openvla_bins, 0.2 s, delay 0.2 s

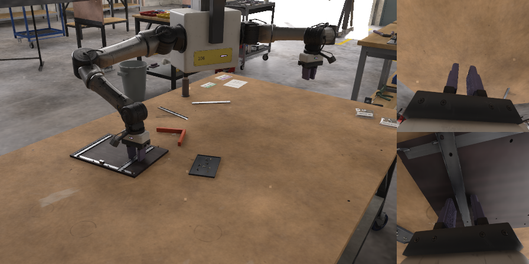R -235 90 1389, -2 90 43, -88 -21 41, 33. L 485 -246 1602, -1 90 43, -89 19 -42, 20. Base. Camera 705, 2 -90 -43

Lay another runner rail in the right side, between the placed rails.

128 111 120 128 128 128 89 128 128 128 128 128 128 54 128 128 128
